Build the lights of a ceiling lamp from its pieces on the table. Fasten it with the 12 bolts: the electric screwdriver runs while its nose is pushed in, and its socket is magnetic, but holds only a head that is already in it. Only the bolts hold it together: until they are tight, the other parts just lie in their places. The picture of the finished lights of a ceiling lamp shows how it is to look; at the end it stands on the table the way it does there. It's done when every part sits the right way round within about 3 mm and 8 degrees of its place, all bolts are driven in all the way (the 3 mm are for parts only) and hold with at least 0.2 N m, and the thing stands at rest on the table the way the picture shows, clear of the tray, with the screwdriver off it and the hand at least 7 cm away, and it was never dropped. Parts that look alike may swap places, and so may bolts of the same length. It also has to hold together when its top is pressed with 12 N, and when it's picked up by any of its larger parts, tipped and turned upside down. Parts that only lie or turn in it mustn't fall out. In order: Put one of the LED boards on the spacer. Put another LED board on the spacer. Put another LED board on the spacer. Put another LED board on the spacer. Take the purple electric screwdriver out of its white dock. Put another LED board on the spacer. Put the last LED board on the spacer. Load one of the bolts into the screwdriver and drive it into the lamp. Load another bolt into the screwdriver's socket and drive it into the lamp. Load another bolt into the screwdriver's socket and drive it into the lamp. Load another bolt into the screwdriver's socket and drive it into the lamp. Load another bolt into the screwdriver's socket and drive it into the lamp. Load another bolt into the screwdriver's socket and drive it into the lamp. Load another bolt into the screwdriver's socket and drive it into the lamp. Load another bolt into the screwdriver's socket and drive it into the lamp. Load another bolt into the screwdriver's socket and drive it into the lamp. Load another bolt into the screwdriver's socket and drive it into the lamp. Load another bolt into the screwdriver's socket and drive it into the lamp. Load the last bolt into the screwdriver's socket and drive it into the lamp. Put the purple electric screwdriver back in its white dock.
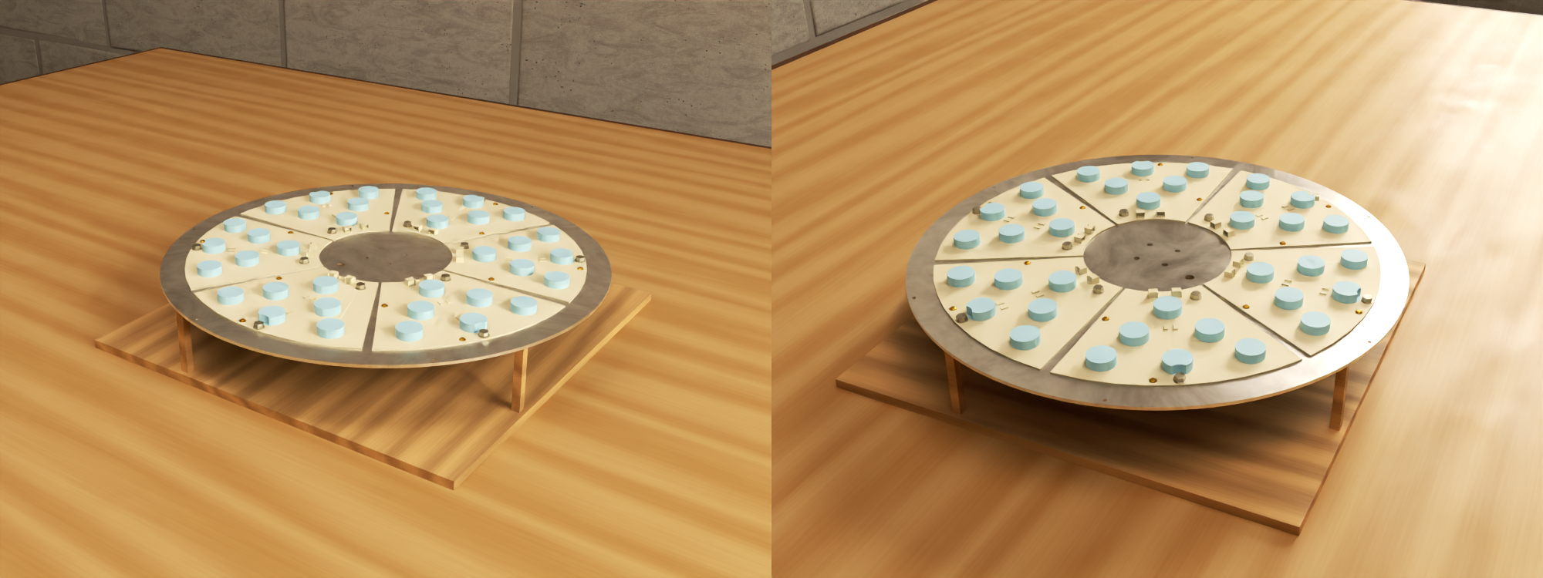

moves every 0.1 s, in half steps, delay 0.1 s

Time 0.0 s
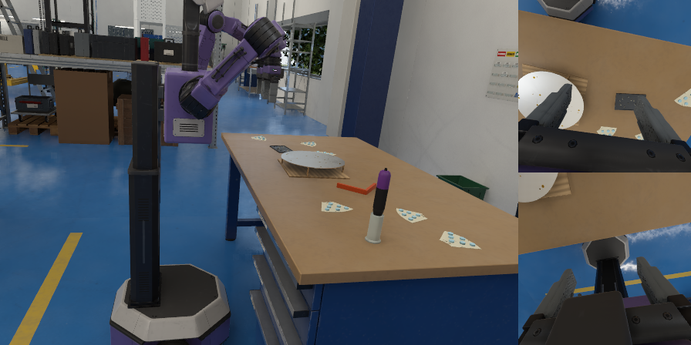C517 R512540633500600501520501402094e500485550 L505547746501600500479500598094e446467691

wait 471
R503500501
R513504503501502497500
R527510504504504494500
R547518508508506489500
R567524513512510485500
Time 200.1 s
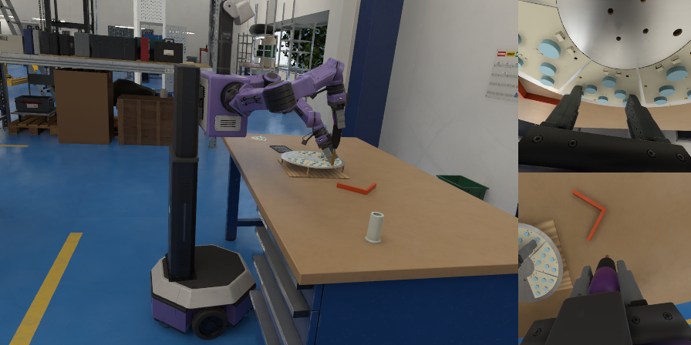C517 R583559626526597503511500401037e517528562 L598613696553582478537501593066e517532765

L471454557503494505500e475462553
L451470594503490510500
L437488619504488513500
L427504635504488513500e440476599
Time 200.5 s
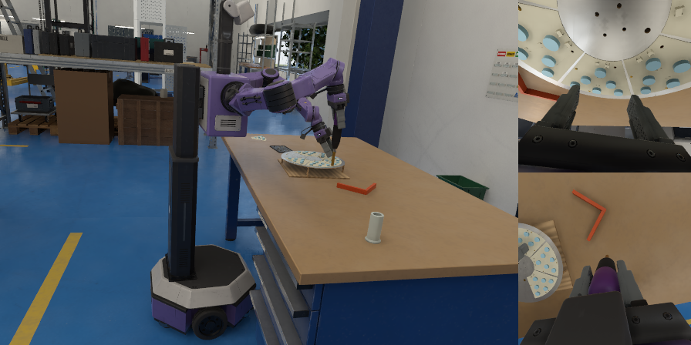C517 R583559626526597503511500401037e517528562 L595606702552583480535501594072e514527771

L425510641505488515500
L423512641504488516500
L422512642504486516500e421488591
L420508643504486516500
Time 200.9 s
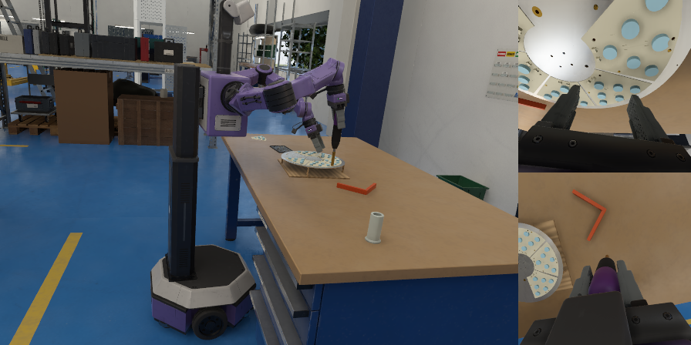C517 R583559627526597503511500401037e517528562 L584607723547587485530501596072e505523785

L419508646504486516500e407496587
L418508649504486516500
L418510649504486518500e395508577
L417512647504486518500
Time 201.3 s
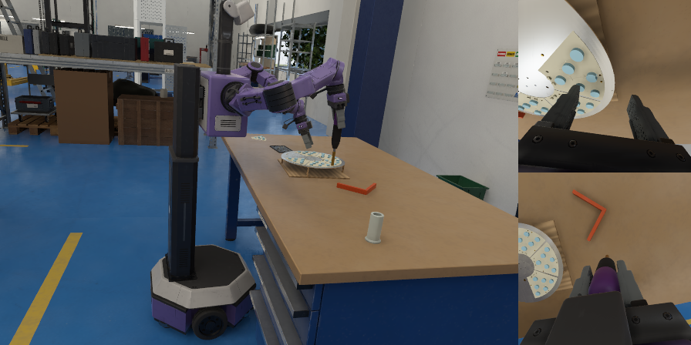C517 R583559627526597503511500401037e517528562 L571608747541591490522501598072e487521801

L416514645504486518500
L419512646504486516500
L420512648504486516500e390528548
L420512648502488517500
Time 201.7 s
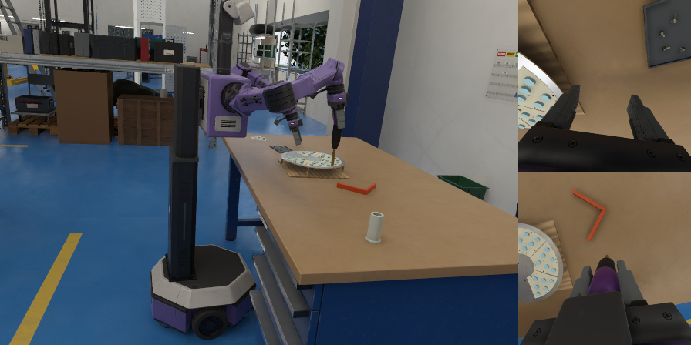C517 R583559627526597503511500401037e517528562 L560610766535594494516501599072e475523808

L420510648502486517500
L418510649502486517500
L420508648502486517500
L420510648502486517500
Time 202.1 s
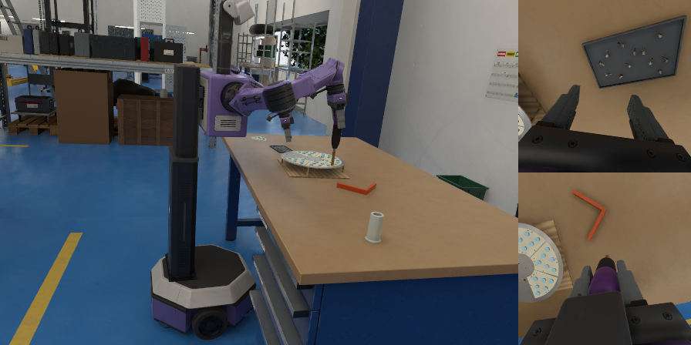C517 R583559627526597503511500401037e517528562 L548611788528596497509501600072e459528814

L420512648502486517500
L418514649502486517500
L418514649502488517500
L417514647502488517500
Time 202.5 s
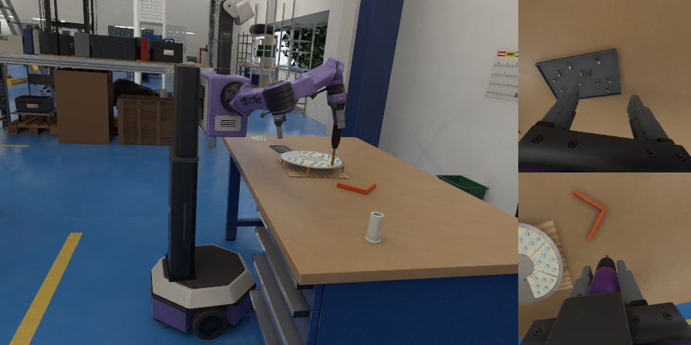C517 R583559627526597503511500401037e517528562 L536613810520598499502501600072e445534815

L416514645499486516500
L418514644499486516500
L420512643499486516500
L422512642500486518500
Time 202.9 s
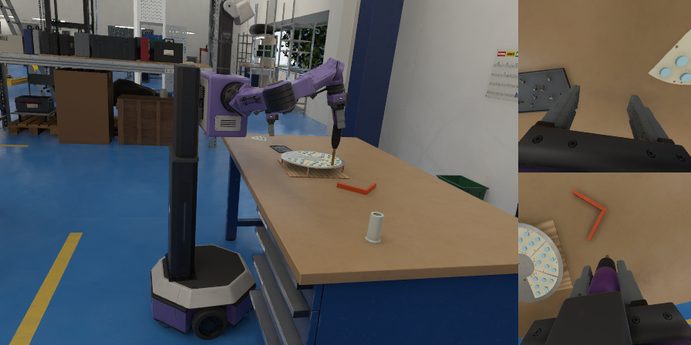C517 R583559627526597503511500401037e517528562 L524614831512599499495501600072e438539815

L422516640502486517500
L426524629501488515500
L435532611502490513500
L455538576
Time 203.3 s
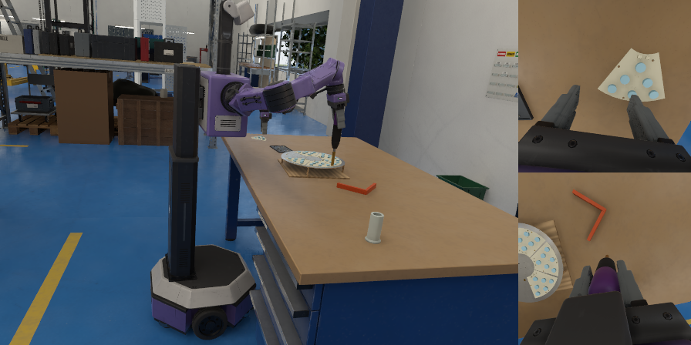C517 R583559627526597503511500401037e517528562 L513617851504600499488501599072e439539815

L473538545e523500502
L489528519501498502500
hold
hold
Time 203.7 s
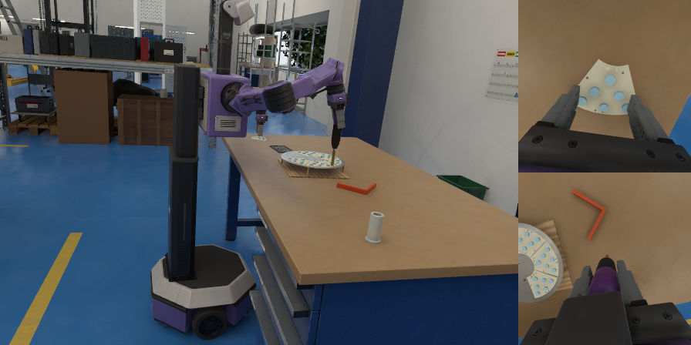C517 R583559627526597503511500401037e517528562 L507622861501600499486501599072e443538816

hold
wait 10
L498502501
L499508503
L500514504
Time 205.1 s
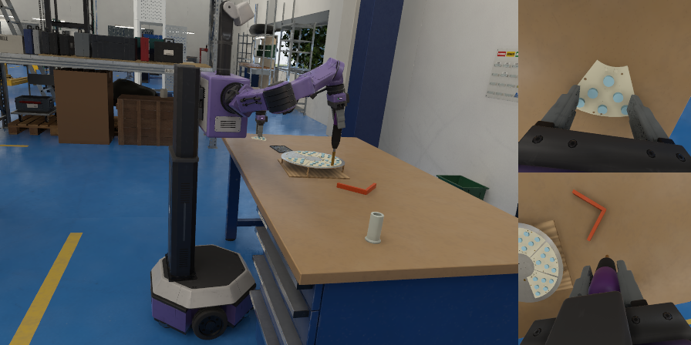C517 R583559627526597503511500401037e517529562 L507623861501600500485501599072e443538816

L502520504
L502522504
L501520502
L498514501
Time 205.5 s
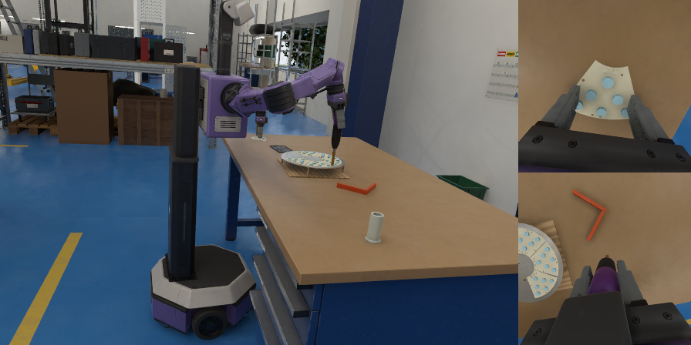C517 R583559627526597503511500401037e517529562 L508626861501600500485501599072e446538816

hold
hold
L500502500
L500502500500500500475
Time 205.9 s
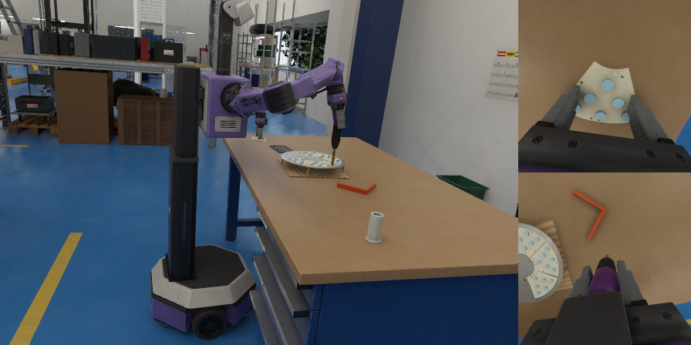C517 R583559627526597503511500401037e517529562 L507627861501600500485500599072e446538816

hold
L500500500
hold
hold
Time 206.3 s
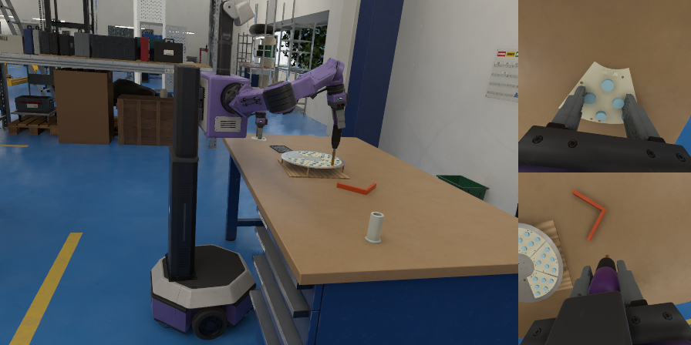C517 R583559627526597503511500401037e517529562 L508628861501600500485500599057e446538816

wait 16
L500492500
L498480501
L499454498
L500422496500502500500
L510398479500514500500
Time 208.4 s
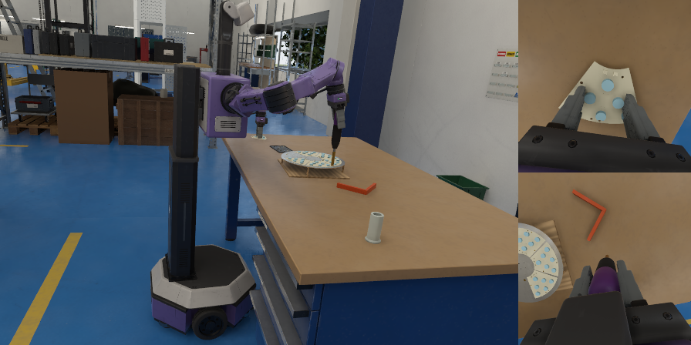C517 R583559627526597503511500401037e517529562 L508624861501600500485500599057e443538816

L525388452500532500500
L543402420501554502500
L557428395501572502500
L565456380499586503500
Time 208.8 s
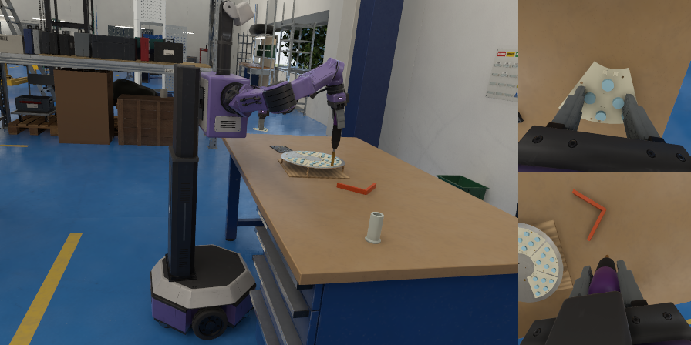C517 R583559627526597503511500401037e517529562 L510610856501600500497500600057e439538815

L570476373498592501500
L571486370498594501500
L571492370498594501500
L570492368499594498500e553466498
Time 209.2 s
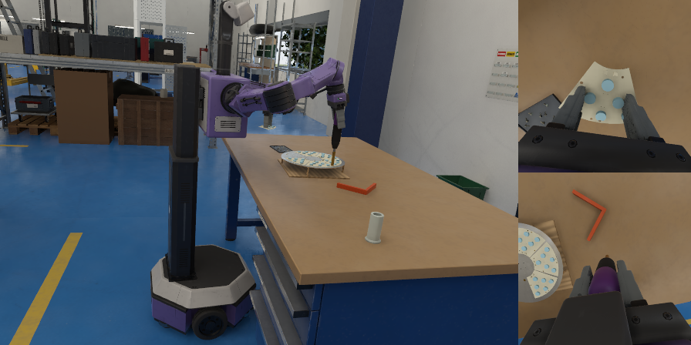C517 R583559627526597503511500401037e517529562 L522604836500600500546500589057e443533815

L570492368499594498500
L570492367497594499500
L567496366498594501500e573468490
L564496365498594501500
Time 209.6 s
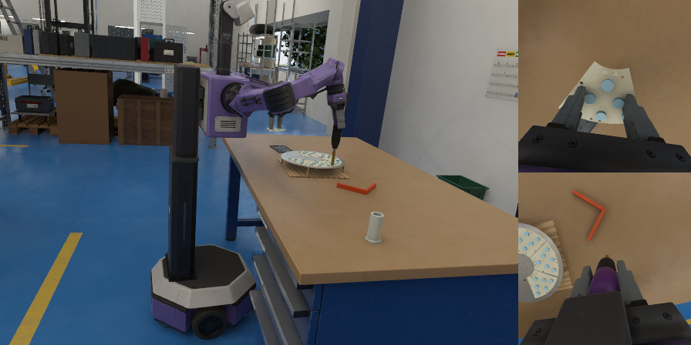C517 R583559627526597503511500401037e517528562 L531603820500600500579500562057e450529815

L558498366499594498500
L552496367499594498500
L545496366499594498500
L538498367497596499500
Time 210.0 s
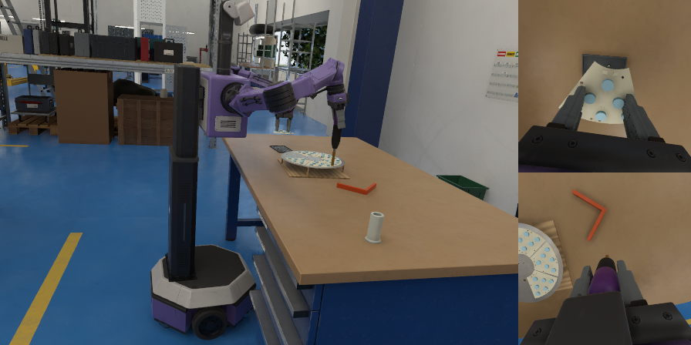C517 R583559627526597503511500401037e517528562 L541603800500600500598500518057e462524813

L532502368498594501500e571492476
L528504369498594501500
L522504370498594501500
L518506370497594499500
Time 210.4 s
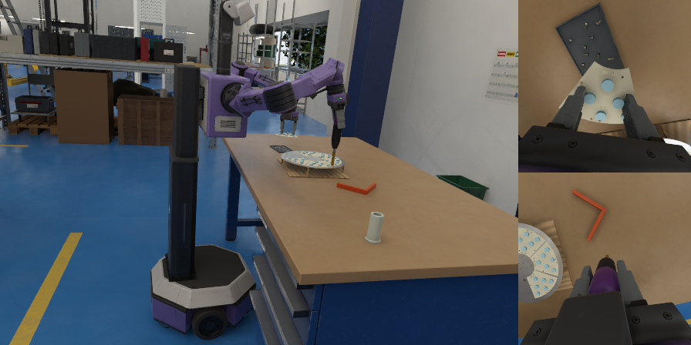C517 R583559627526597503511500401037e517528562 L547603780499600500595501469057e473522809

L515506369497594499500
L513506370499594498500e568504461
L511506369499594498500
L508506369499594498500
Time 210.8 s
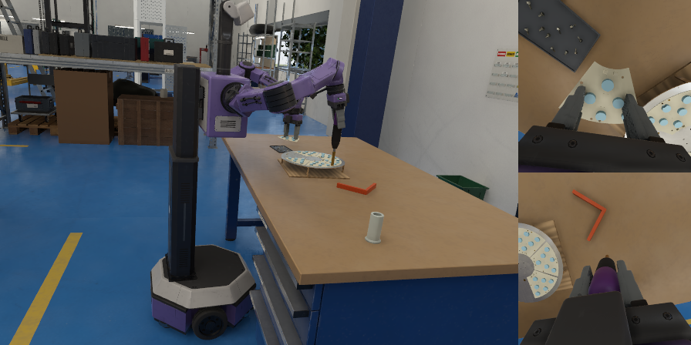C517 R583559627526597503511500401037e517529562 L550604758499600500565501424057e486522802

L506506369497594499500
L506506369498592501500e573516445
L506506369498592501500
L506506369500592500500
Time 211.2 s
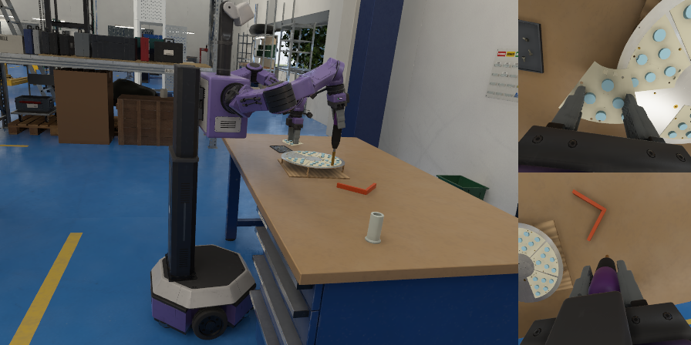C517 R583559627526597503511500401037e517528562 L552605739499600500521501402057e497523794

L506508369499592498500
L504518384499582498500e559532435
L501536412497562499500
L499544445497538499500
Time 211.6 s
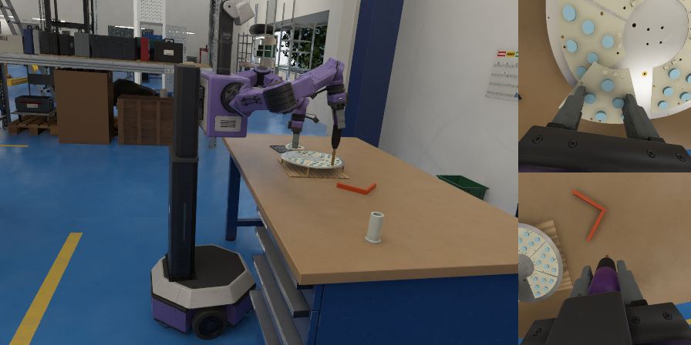C517 R583559626526597503511500401037e517528562 L553606721499600501480501402057e505525786

L500540473
L500528491500508500500
L499514498
hold
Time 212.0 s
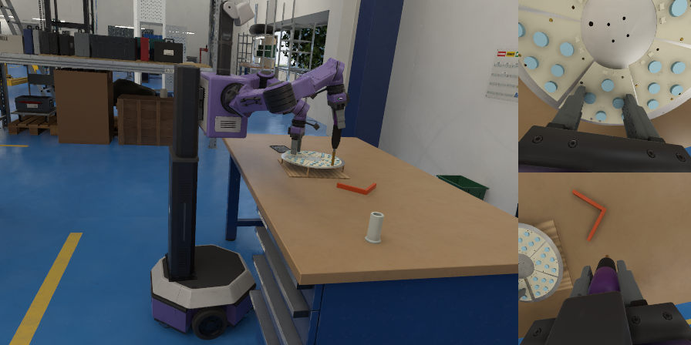C517 R583559627526597503511500401037e517529562 L553612714499600500464500407057e509531781

hold
hold
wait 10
L500502500
L498506501
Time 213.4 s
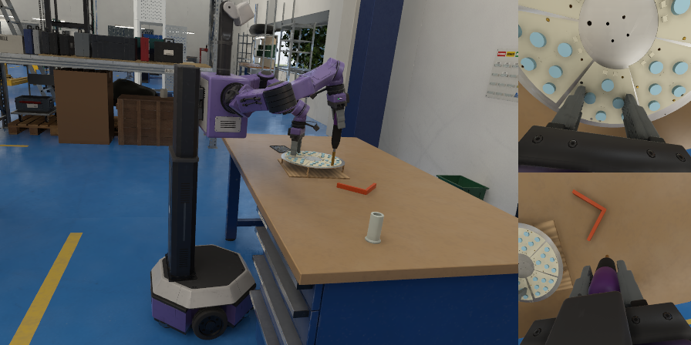C517 R583559626526597503511500401037e517529562 L553613714499600501463500407057e509531781

L500508500
L500508500
L500508500
hold
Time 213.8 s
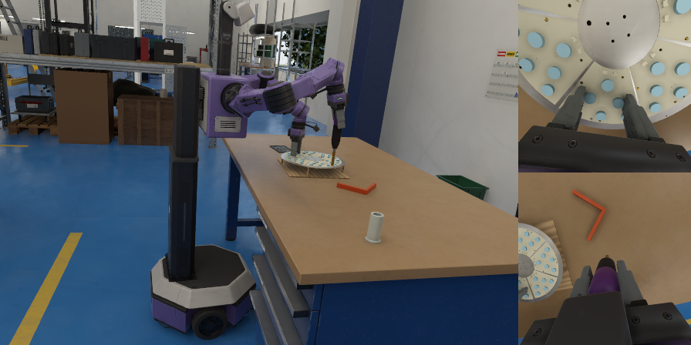C517 R583559627526597503511500401037e517529562 L553614714499600501463500407057e509531781

L498504501
hold
hold
hold
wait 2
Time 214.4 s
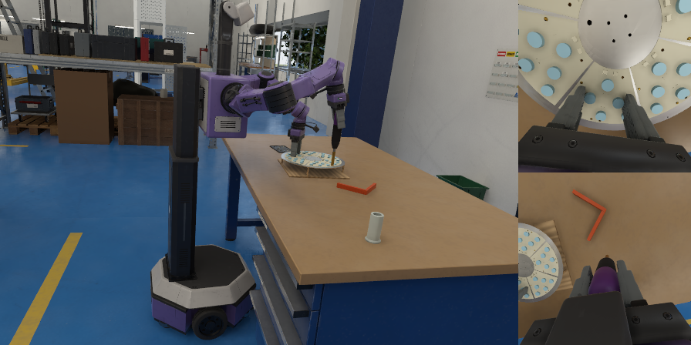C517 R583559627526597503511500401037e517529562 L553614714499600501463501407057e509532781

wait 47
R497498504500498500500 L500500500500500500515
R492498515500494500500 L500500500500500500509
R487498536500486500500 L500498500
R478498567500474500500 L499486503
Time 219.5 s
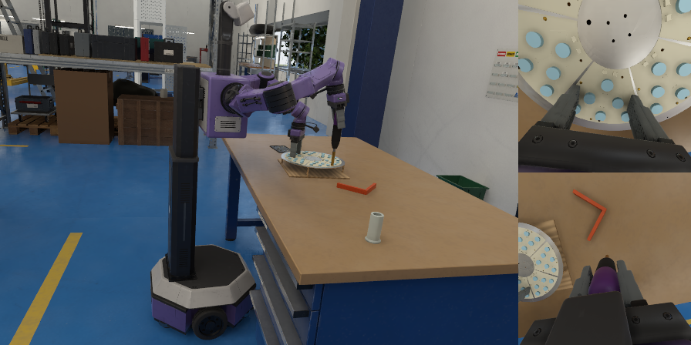C517 R583559627526597503512500401037e518529562 L553615714499600501463500407065e510532781

R470496596500460500500 L499472507500496500506
R461494623500450500500 L497456526499482498500
R455492639500442500500 L498450550498464496500e467468541
R453492651502438499500e554438563 L495460579499442494500
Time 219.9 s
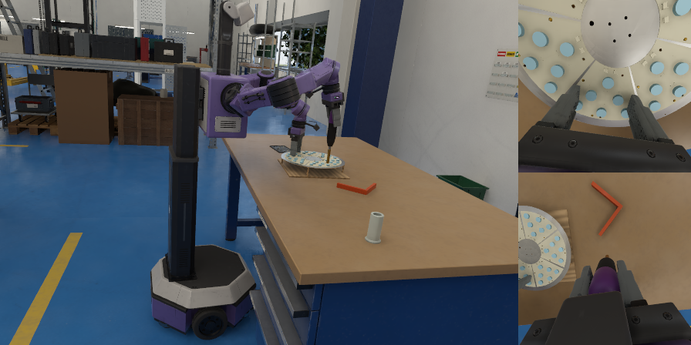C517 R579559639525597507528500404037e521523565 L553612715499600501465501406072e509530781

R450496659500434500500 L493476602498426492500
R449498662502434499500 L492490618500414491500
R448500660502434499500 L494496626500410491500
R445500658503434501500e560458597 L494496626502408490500e426482562
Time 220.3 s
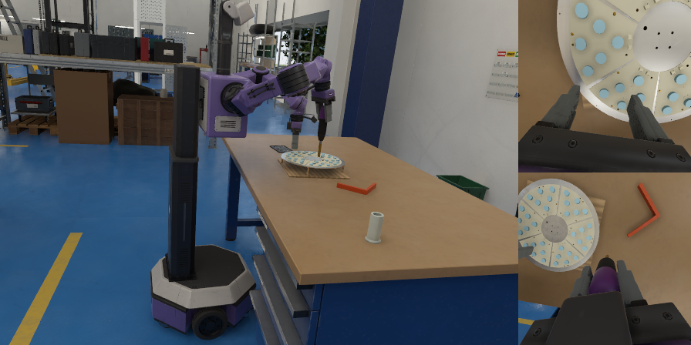C517 R572559661521597514557500418037e529513576 L552607728503600500498500400072e501525791

R442498657503434501500 L494496626504408489500
R440498658501434502500 L491496625504408491500
R441496659502434499500e557480622 L492496627506406490500e436490541
R440496658502434499500 L492496627507406492500
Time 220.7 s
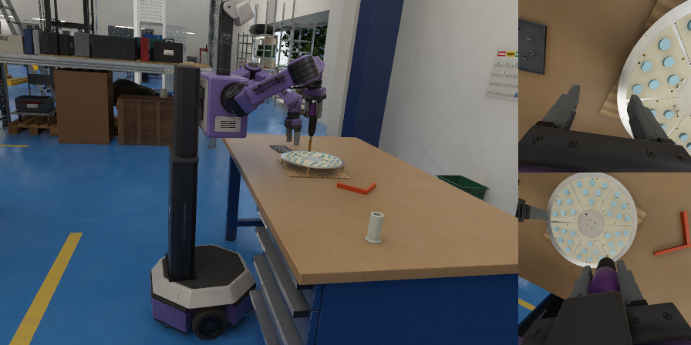C517 R563559687514597522583501445037e540506595 L551606750508600504550500413072e487522801

R442498652502434499500 L492498627507406492500
R444498642503438501500e540504623 L492498627508408494500
R449500626503444501500 L490502628511408495500
R460498603503456501500 L488504627512408496500e463498516
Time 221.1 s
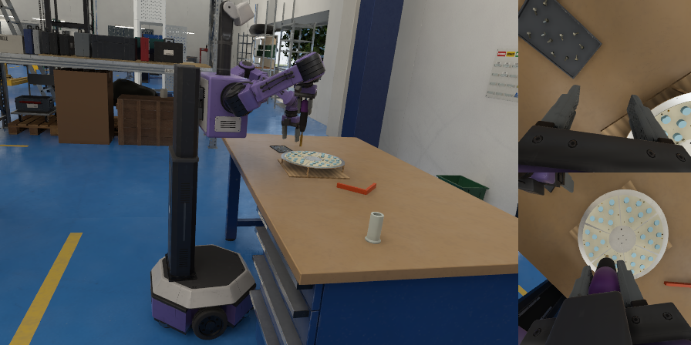C517 R554559710506597525597500475037e546505614 L550606769508599511585500447072e479521806

R471496575503466501500 L485514622512412496500
R482496545 L488540600510426497500
L489564572506444499500
R496496509500496500500 L493572544504466500500
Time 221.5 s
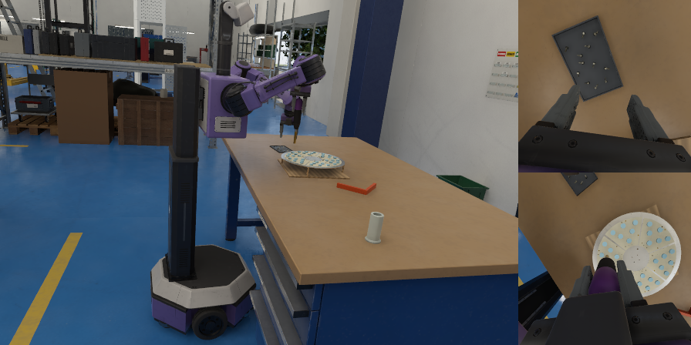C517 R550559721501596526600501491037e548507622 L548608785503598518599500484072e476521807

L497562521
R500496500 L499540507
hold
hold
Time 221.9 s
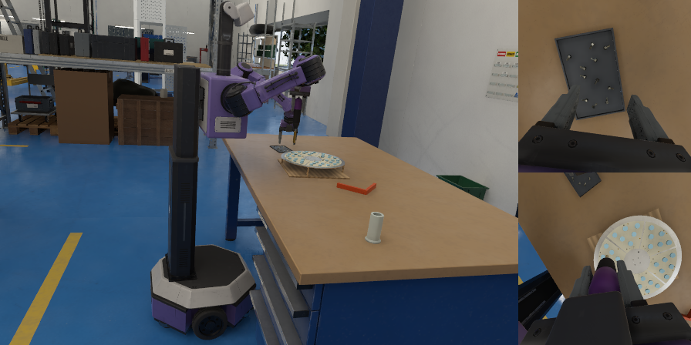C517 R550559722501596526600501493037e548507623 L547618791500598520600500499072e479524807

hold
hold
hold
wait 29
L498500501500500500460
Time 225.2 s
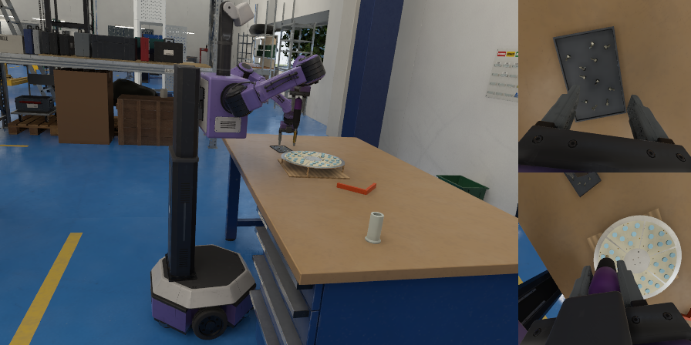C517 R550559722501596526600501493037e548507623 L547619791500598520600500499072e479524807

L498500501500494500460
L498498501498486501460
L500498500497468499472e506500499
L499498498495448498500
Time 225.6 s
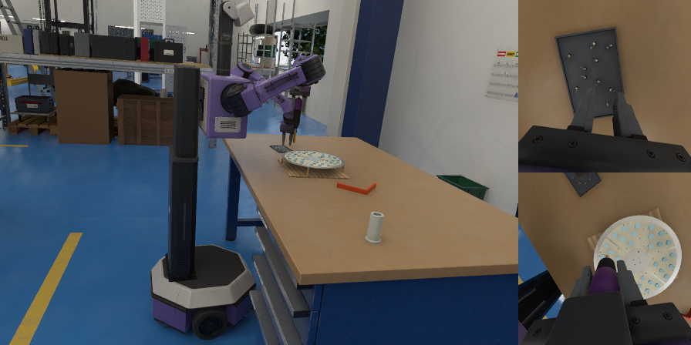C517 R550559722501596526600501493037e548507623 L547619791499598520600500502015e479524807

L498498496492428497500
L498500496489412496500
L498498496489404496500e508494494
L500498496488398495500
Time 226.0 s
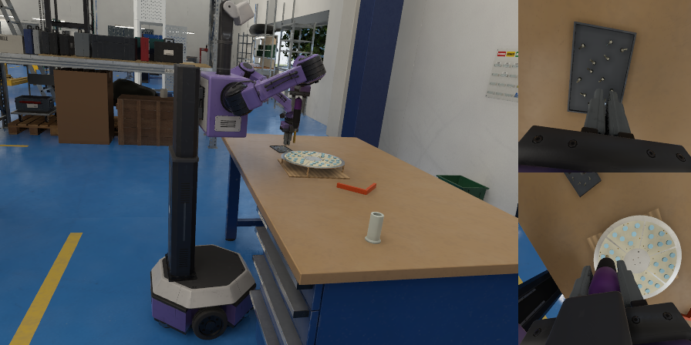C517 R550559722501596526600501493037e548506623 L547619790494599515593500538008e480523806

L502496495490398494500
L502498495491396491500
L504496494493396490500e495490498
L504498494495396489500
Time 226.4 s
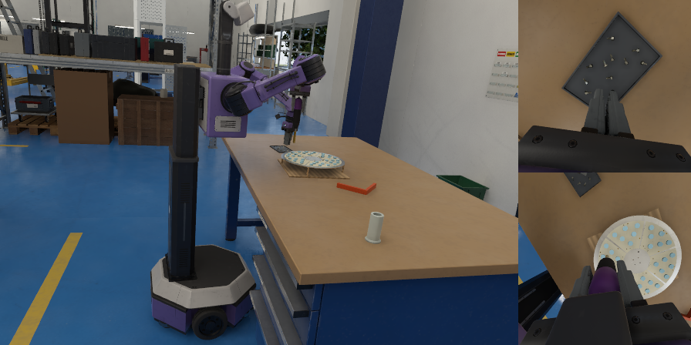C517 R550559722501596526600501493037e548506623 L547618789493600506561500580008e481522805

L504498496495396489500
L505498497496396488500e491484500
L506498499498396487500
L506500499500396487500
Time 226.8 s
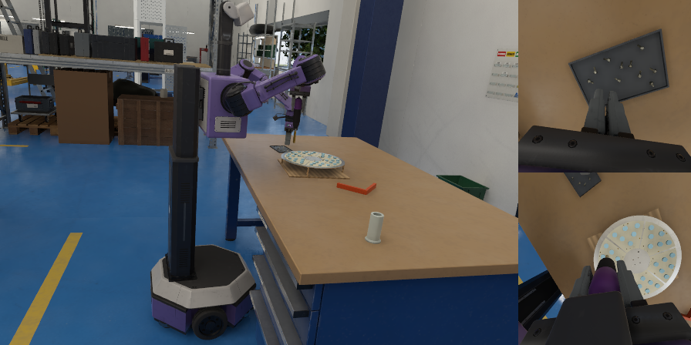C517 R550559722501596526600501493037e548507623 L548618789497600500511500599008e480520805

L504500500503396487500e498474492
L504500500503396487500
L503500501504396489500
L502502504506396490500e514464475
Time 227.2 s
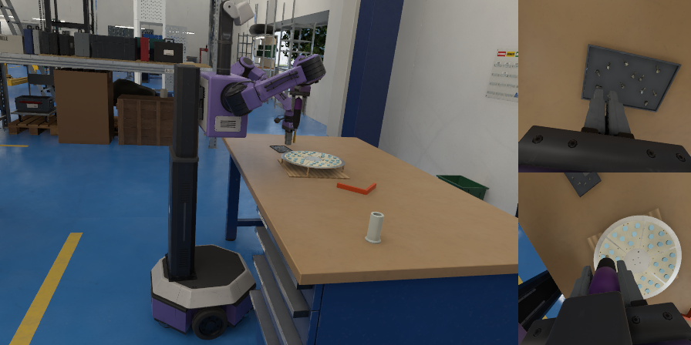C517 R550559722501596526600501493037e548506623 L549618788504600501452500588008e480515803

L502502504509396491500
L502504504509396491500
L502504504510396493500e537462453
L499506503511396495500
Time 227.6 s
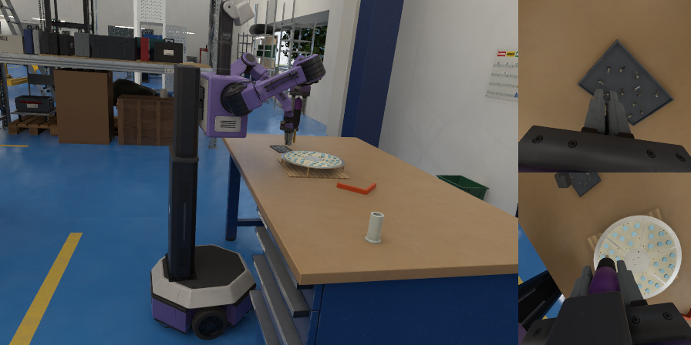C517 R550559722501596526600501493037e548506623 L549619789505600507417500556008e483511799

L499508503512400496500e546472445
L497512504512406496500
L499518503510422497500
L498524501506446499500
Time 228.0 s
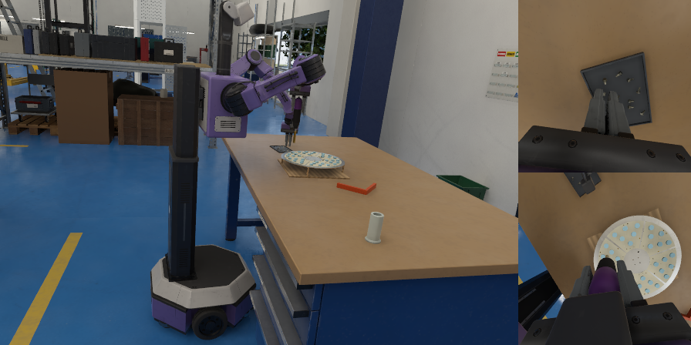C517 R550559722501596526600501493037e548506623 L549621789501599515400500503008e491505789

L498522501504468500500
hold
hold
hold
